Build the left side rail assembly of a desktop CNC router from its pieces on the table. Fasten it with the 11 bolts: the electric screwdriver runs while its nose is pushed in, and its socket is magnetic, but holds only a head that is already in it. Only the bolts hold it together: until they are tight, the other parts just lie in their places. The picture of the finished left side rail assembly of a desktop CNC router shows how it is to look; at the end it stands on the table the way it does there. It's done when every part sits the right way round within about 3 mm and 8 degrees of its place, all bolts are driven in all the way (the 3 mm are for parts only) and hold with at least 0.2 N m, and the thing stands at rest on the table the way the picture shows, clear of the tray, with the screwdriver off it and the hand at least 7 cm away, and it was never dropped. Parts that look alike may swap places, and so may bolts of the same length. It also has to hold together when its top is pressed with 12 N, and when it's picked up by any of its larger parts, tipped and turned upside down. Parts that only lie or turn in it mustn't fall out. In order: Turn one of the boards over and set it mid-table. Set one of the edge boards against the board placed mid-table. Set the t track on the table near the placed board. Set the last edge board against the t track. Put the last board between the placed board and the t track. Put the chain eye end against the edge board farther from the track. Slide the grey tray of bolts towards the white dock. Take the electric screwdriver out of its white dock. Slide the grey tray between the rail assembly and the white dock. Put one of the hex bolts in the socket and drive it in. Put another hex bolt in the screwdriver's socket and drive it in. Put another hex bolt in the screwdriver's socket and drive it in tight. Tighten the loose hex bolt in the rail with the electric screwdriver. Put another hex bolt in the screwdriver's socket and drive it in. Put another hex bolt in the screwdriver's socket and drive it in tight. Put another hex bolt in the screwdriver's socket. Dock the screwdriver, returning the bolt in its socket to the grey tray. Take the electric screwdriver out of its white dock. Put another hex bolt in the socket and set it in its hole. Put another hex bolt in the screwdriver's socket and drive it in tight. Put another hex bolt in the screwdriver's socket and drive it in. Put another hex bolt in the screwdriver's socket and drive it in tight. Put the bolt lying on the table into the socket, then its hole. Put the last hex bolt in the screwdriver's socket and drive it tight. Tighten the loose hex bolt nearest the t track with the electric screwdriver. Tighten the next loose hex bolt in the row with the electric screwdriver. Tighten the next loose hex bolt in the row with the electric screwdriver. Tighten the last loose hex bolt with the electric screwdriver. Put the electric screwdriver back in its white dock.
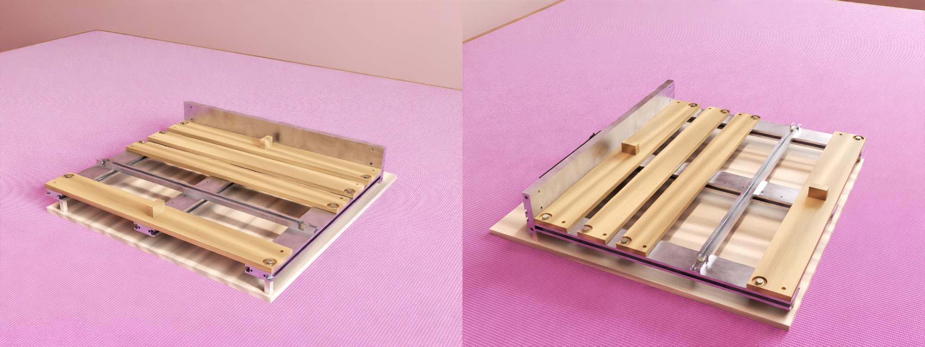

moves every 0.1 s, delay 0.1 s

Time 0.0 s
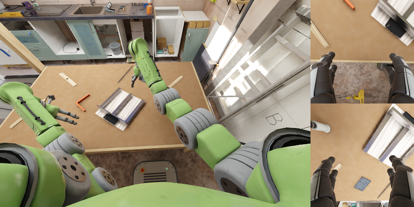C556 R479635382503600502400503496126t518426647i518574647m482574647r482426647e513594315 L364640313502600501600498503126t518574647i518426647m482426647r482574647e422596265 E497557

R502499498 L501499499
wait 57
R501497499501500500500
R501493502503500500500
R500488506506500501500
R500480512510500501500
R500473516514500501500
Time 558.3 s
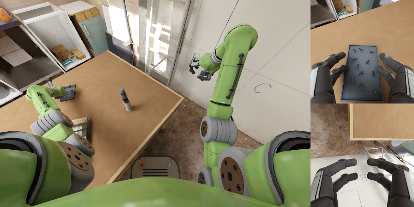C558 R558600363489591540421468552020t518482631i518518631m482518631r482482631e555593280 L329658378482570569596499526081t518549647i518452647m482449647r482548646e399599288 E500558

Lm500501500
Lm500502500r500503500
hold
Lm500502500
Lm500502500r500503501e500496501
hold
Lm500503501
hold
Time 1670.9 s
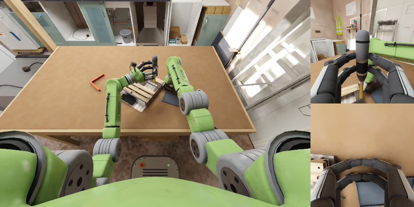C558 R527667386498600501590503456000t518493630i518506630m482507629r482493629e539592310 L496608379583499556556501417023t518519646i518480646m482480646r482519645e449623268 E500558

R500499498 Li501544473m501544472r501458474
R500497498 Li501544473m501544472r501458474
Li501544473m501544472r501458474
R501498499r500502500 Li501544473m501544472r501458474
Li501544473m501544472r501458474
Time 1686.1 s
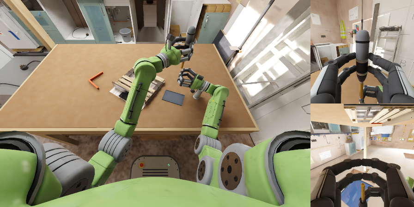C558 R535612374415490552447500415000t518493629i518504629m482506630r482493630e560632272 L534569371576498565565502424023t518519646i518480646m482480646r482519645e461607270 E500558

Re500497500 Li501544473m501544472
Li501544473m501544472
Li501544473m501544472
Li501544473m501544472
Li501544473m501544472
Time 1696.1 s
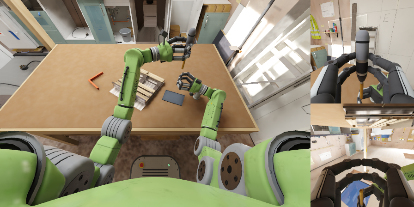C558 R535619374415490552447500415000t518492630i518505630m482507630r482493630e559633271 L535571373595498530530502405023t519519646i518480646m482480646r482519645e460605285 E500558

Li501544473m501544472r501458474
Li501544473m501544472r501458474
Li501544473m501544472r501458474
Li501544473m501544472r501458474
Rt500502499r500504498 Li501544473m501544472r501458474
R499496499t500504498i500495497m500494496r500506496 Li501544473m501544472r501458474
R499492499 Li501544473m501544472r501458474
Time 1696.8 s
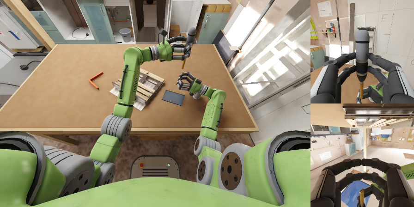C558 R535619374415490552447500415000t518492630i518505630m482507630r482493630e559633271 L535571372596498529529501404023t519519646i518480646m482480646r482519645e460604287 E500558

R500488498i500494497 Li501544473m501544472r501458474
R500486498 Li501544473m501544472r501458474
R500487498 Li501544473m501544472r501458474
R499489499 Li501544473m501544472r501458474
R499494499 Li501544473m501544472r501458474
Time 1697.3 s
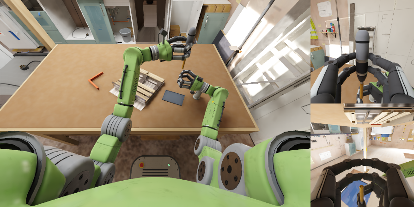C558 R535614374415490552447500415000t518493630i518505630m482507630r482493630e559632271 L535571372596498529529501404023t519519646i518480646m482480646r482519645e460604287 E500558

Li501544473m501544472r501458474
Li501544473m501544472r501458474
Li501544473m501544472r501458474
Li501544473m501544472r501458474
Li501544473m501544472r501458474
Li501544473m501544472r501458474
Li501544473m501544472r501458474
Li501544473m501544472r501458474
Li501544473m501544472r501458474
Li501544473m501544472r501458474
Li501544473m501544472r501458474
Li501544473m501544472r501458474
Li501544473m501544472r501458474
Li501544473m501544472r501458474
Li501544473m501544472r501458474
Li501544473m501544472r501458474
Li501544473m501544472r501458474
Li501544473m501544472r501458474
Lt499470484i501544473m501544472r501458474
Li501544473m501544472r501458474
Li501544473m501544472r501458474
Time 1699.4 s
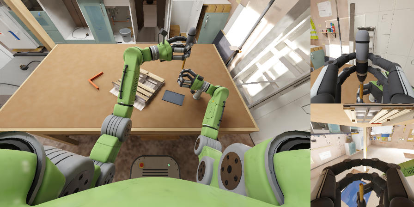C558 R535612374415490552447500415000t518493630i518505630m482507630r482493630e559632271 L535571372596498529529501404023t518519646i518480646m482480646r482519645e460604287 E500558

Li501544473m501544472r501459474
Li501544473m501544472r501459474
L498501499i501544473m501544472r501459474
L497505499i501544473m501544472r501459474
L496507499i501544473m501544472r501459474
L497507499i501544473m501544472r501459474
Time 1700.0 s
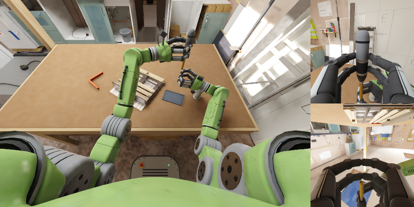C558 R535612374415490552447500415000t518493630i518505630m482507630r482493630e559632271 L534572373596498529529501404023t518519646i518480646m482480646r482519645e460605286 E500558

L498506499i501544473m501544472r501459474
L499504499i501544473m501544472r501459474
L499504498i501544473m501544472r501459474
L499506498i501544473m501544472r501459474
L499506498i501544473m501544472
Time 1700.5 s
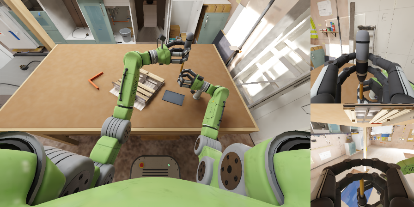C558 R535612374415490552447500415000t518493630i518505630m482507630r482493630e559632271 L534576373596498529529501404023t518519646i518480646m482480646r482519645e459607285 E500558

L499505499i501544473m501544472
L499505499i501544473m501544473r501459475
L499505500t501470485i501544473m501544473r501459475
R500496499 Li501544473m501544473r501459475
L499502500i501544473m501544473r501458475
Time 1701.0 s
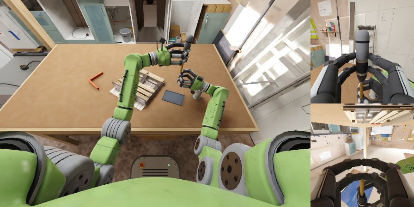C558 R535613374415490552447499415000t518493630i518505630m482506630r482493630e559632271 L534578373596497529529502404023t518519646i518480646m482480646r482519645e459608285 E500558

L498502499i501544473
L498503498i501544473r501458474
Li501544473m501544472r501458474
L500504498i501544473m501544472r501458474
Li501544473r501458474
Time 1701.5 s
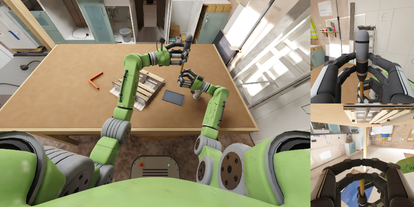C558 R536613374415490552447500415000t518493630i518505630m482507630r482493630e560632271 L534577373596497529529501404023t519519646i518480646m482480646r482520645e459608285 E500558

L500503499i501544473r501458474
L500502500i501544473m501543473r501458474
L500502501i501544473m501543473r501458474
L500502500i501544473m501543473r501458474
L499500499i501544473m501543473r501458474
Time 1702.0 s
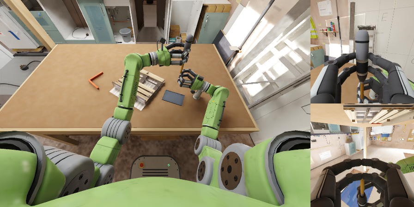C558 R536613374415490552447499415000t518493630i518505630m482506630r482493630e560632272 L534578373596497529529501404023t519519646i518480646m482481646r482520645e459608285 E500558

L499498498i501544473m501543473r501458474
L499497499i501544473m501543473r501458474
L499497499i501544473m501543473r501458474
Li501544473m501543473r501458474
Li501544473m501543473r501458474
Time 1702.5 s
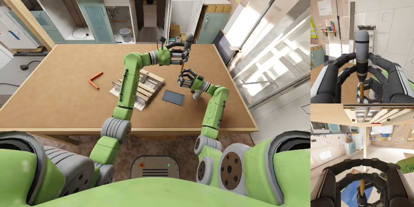C558 R536612374415490552447500415000t518493630i518505630m482506630r482493630e560632272 L534577373596498529529501404023t519519646i518480646m482481646r482520645e459607285 E500558

Li501544473m501543473r501458474
Li501544473m501543473r501458474
Li501544473m501543473r501458474
Rt500503498i500495497m500495497r500506497 Li501544473m501543473r501458474
Rt500502498i500496497r500505497 Lt499470484i501544473m501543473r501458474
Rt500502499i500496498m500496498r500505498 Li501544473m501543473r501458474
R499501498i500497498r500504498 Li501544473m501543473r501458474
R499503498t500502499m500497498 Li501544473m501543473r501458474
R499506499 Li501544473m501543473r501458474
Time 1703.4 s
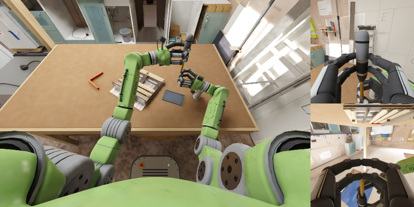C558 R535613374415490552447500415000t518493630i518505630m482506630r482493630e560632272 L534577373596498529529501404023t518519646i518480646m482481646r482520645e459607285 E500558

R498509499m500497498 Li501544473m501543473r501458474
R498512499 Li501544473m501543473r501458474
R498513499t500502499 L499499499501500500500i501544473m501544473r501458474
R499509499 Li501544473m501544473r501458474
Li501544473m501544473r501458474
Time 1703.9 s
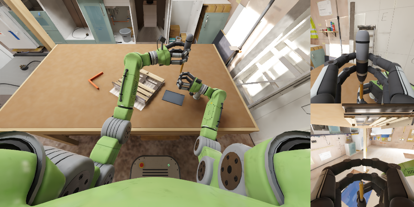C558 R535619374415490552447500415000t518493630i518505630m482505629r482494629e559633271 L534577373596498529529502404023t518519646i518480646m482480646r482519645e459607285 E500558

Li501544473m501544473r501458474
Li501544473m501544473r501458474
Li501544473m501544473r501458474
Li501544473m501544473r501458474
Li501544473m501544473r501458474
Li501544473m501544473r501458474
Li501544473m501544473r501458474
Li501544473m501544473r501458474
Li501544473m501544473r501458474
Lt501470484i501544473m501544473r501458474
Li501544473m501544473r501458474
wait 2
Li501544473r501458474
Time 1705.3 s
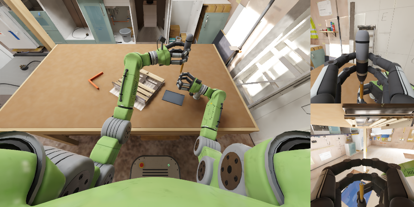C558 R535619374415490552447500415000t518493630i518505630m482505629r482494629e559633271 L534577373596498529529502404023t519519646i518480646m482480646r482520645e459607285 E500558

Li501544473r501458474
Li501544473m501543473r501458474
Li501544473m501543473r501458474
Li501544473m501543473r501458474
Li501544473m501543473r501458474
Li501544473m501543473r501458474
Li501544473m501543473r501458474
Li501544473m501543473r501458474
Li501544473m501543473r501458474
Li501544473m501543473r501458474
Li501544473m501543473r501458474
Li501544473m501543473r501458474
Li501544473m501543473r501458474
Li501544473m501543473r501458474
Li501544473m501543473r501458474
Li501544473m501543473r501458474
Li501544473m501543473r501458474
Li501544473m501543473r501458474
R502500497 L494500501500499500500i501544473m501543473r501458474
R506500495 L488503504500498500500i501544473m501543473r501458474
R509500492497500500500 L478508510500496500500i501544473m501543473r501458474
R509500491493500500500i500497499r500502499 L468513516500494500500i501544473m501543473r501458474
R499501492483499501500t500498500i500502500m500502500r500498500 L461516519500493500500i501544473m501543473r501458474
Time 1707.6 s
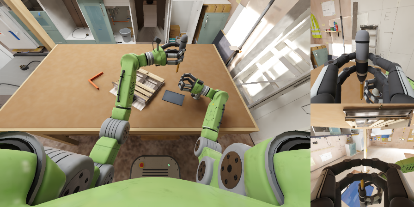C558 R538620372416491553447497415000t518493630i518505630m482505629r482494629e559634270 L527580376594498533533502406023t519519646i518480646m482480646r482520645e457608285 E500558

R487502494472498501500t500490502i500512501m500512502r500489501 L457516518500492500500i501544473m501543473r501458474
R474504496462499501500t500484502i500519501m500518502r500482501 L454515519501492499500i501544473m501543473r501458474
R466505498454501501500t500485502i500517501m500517501r500483501 L453514520500492499500i501544473m501543473r501458474
R464505499451504500500i500511500 L454514520500492500500t499470484i501544473m501543473r501458474
R465505501451508499500 L455514520500492500500i501544473m501543473r501458474
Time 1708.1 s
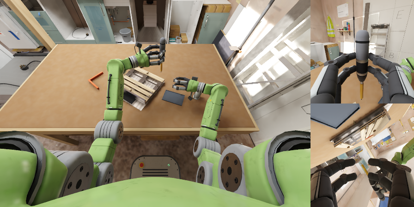C558 R527624370415523548448444435030t518477632i518522631m482522631r482478631e557631270 L504588388589497546546501411023t519519646i518480646m482480646r482519645e450611285 E500558

R470510499451513498500 L456515521500492500500i501544473m501543473r501458474
R477516497452516497500t500500498 L457516523500492500500i501544473m501543473r501458474
R486523497453520495500 L458516524500492500500i501544473m501543473r501458474
R495527497454523493500 L458513524500491500500i501544473m501543473r501458474
R507526496457526492500 L457513523500491500500i501544473m501543473r501458474
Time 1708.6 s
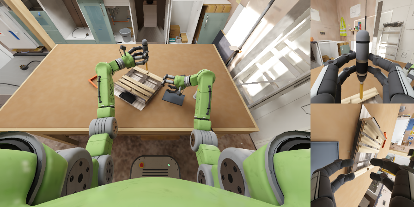C558 R516635369430564531438424518034t518475630i518525631m482525630r482475631e553623277 L480597401581497558558501419023t518519646i518480646m482480646r482519645e443612289 E500558

R519521495459529490500 L455514522500492500500t501470484i501544473m501543473r501458474
R528514495462531488500 L456514522500492500500i501544473m501543473r501458474
R533509497465533486500 L458514522500491500500i501544473m501543473r501458474
R535507498468535484500 L460514522500491500500i501544473m501543473r501458474
R534507499471535483500 L462514520500492500500i501544473m501543473r501458474
